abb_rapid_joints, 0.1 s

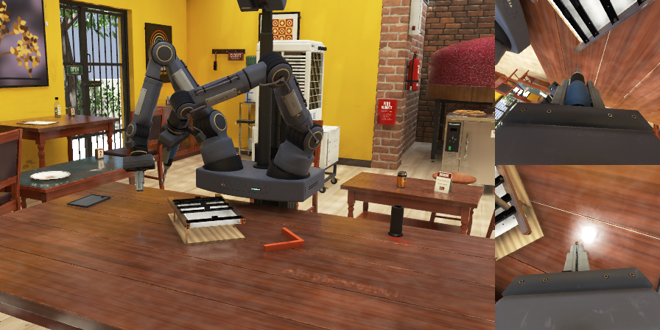R joints 11 24 -36 127 67 31 52, 359 -332 86, 39 30 -87, 41 -90 -13, 2. L joints -22 52 15 74 7 66 -57, 434 -146 235, -33 -47 -82, 94 -8 -33, 34. Torso joints 505. Base. Camera 1743 776 535, -88 -42 -20, -44 90 2
T_ROB_R: MoveAbsJ [11.0,24.2,-36.4,127.5,66.8,31.5,51.9], vmax, fine, tool0;
T_ROB_R: g_MoveTo 1.5;
T_ROB_L: MoveAbsJ [-22.4,52.0,15.3,74.0,7.0,66.0,-57.1], vmax, fine, tool0;
T_ROB_L: g_MoveTo 34.0;
Set_torso [505.2];
Set_base [0.0,0.0,0.0];

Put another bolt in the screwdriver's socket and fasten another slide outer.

T_ROB_R: MoveAbsJ [12.7,24.2,-32.4,129.2,69.5,32.7,42.2], vmax, fine, tool0;
T_ROB_R: g_MoveTo 0.0;
T_ROB_L: MoveAbsJ [-22.4,52.2,15.3,74.0,6.9,65.9,-57.3], vmax, fine, tool0;
T_ROB_L: g_MoveTo 23.9;
Set_base [0.0,-0.1,0.0];
